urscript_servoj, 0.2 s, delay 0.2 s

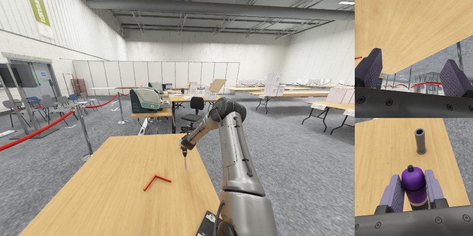R joints 10 127 -73 99 21 -34 -39, 183 -869 984, 16 -86 -48, -98 -19 1, 36. L joints 54 70 -33 127 98 -86 -8, 422 293 1035, 25 -43 -87, 87 50 0, 94. Torso joints 251. Base. Head -85 19. Camera 168 -93 1442, 8 -94 -33, -100 -9 0
servoj([0.1811, 2.2168, -1.2706, 1.7350, 0.3638, -0.5997, -0.6766]) # right
rq_move(157) # right
servoj([0.9457, 1.2191, -0.5783, 2.2095, 1.7124, -1.4924, -0.1334]) # left
rq_move(0) # left
set_torso([0.251])
set_base([0.000, 0.000, 0.0000])
set_head([-1.4833, 0.3374])

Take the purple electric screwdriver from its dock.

servoj([0.0909, 2.2744, -1.2460, 1.8092, 0.5089, -0.4825, -0.7135]) # right
rq_move(184) # right
servoj([0.9456, 1.2181, -0.5786, 2.2097, 1.7117, -1.4920, -0.1325]) # left
set_base([0.000, 0.000, 0.0003])
